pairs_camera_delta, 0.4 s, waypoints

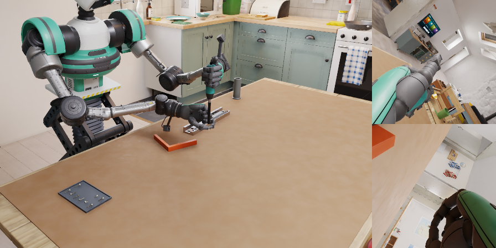R 90 16 1298, 51 52 -69, 85 -20 48, 0, tips 18 40 106, 19 52 108, 7 45 63, -10 43 56, -22 42 51. L 36 -179 1185, -83 19 -52, -56 -34 76, 0, tips 65 -95 79, 22 -49 84, 5 -47 84, -11 -42 82, -29 -54 80. Base. Camera 658, 1 -91 -41

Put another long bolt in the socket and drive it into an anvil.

R: position x=-1 y=+2 z=+2 rotation rx=+0.0 ry=-3.3 rz=-1.3 thumb thumb_x=+2 thumb_y=+14 thumb_z=-8 index index_x=+4 index_y=-17 index_z=-15 middle middle_x=+0 middle_y=+0 middle_z=+0 ring ring_x=+0 ring_y=+0 ring_z=+0 little little_x=+1 little_y=-1 little_z=+1 | L: position x=-5 y=-6 z=+11 rotation rx=+0.0 ry=+11.2 rz=+4.4 thumb thumb_x=-1 thumb_y=+0 thumb_z=+0 index index_x=+0 index_y=+0 index_z=-4 middle middle_x=+0 middle_y=+0 middle_z=-3 ring ring_x=+0 ring_y=+0 ring_z=-3 little little_x=+0 little_y=+1 little_z=-1
